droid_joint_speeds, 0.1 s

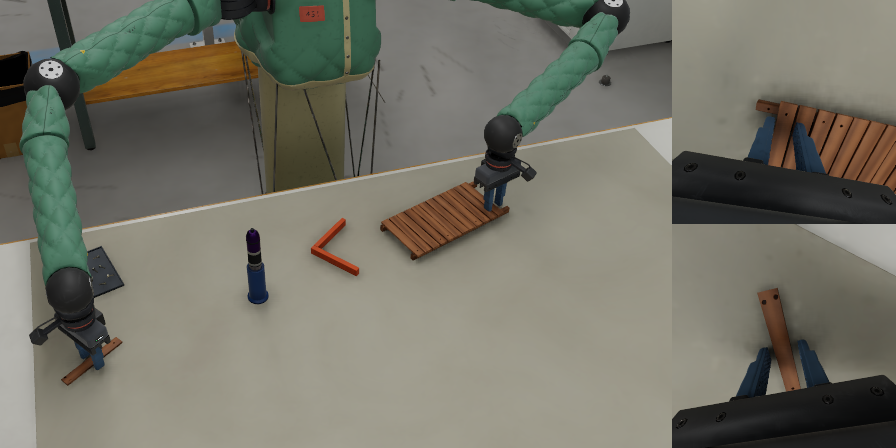R joints 87 61 -108 64 -82 71 57, 843 -725 12, 0 0 -100, -82 -57 0, 36. L joints 79 59 -96 119 74 -78 -101, 659 281 35, 4 1 -100, 29 -96 0, 25. Torso joints 623. Base. Camera 1988 -551 1357, -70 22 -68, 29 96 1

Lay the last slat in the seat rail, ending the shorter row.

[0.00, 0.00, 0.00, 0.00, 0.00, 0.00, 0.00, 0.87, 0.00, 0.00, 0.00, 0.00, 0.00, 0.00, 0.00, 0.68, 0.000, 0.000, 0.000, 0.00]
